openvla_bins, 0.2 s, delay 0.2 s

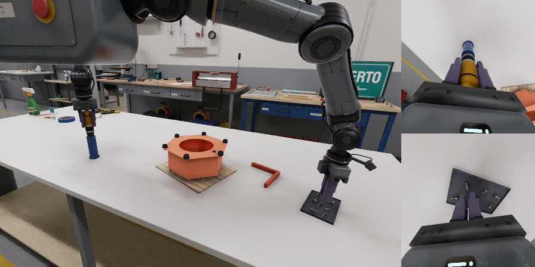R 432 205 705, -7 94 34, -19 32 -93, 10. L -524 -44 961, -2 94 34, 91 -12 40, 35. Base. Camera 1221, 2 -94 -33

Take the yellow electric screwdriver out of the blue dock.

132 136 130 128 128 128 27 128 107 121 128 128 128 0 128 128 128
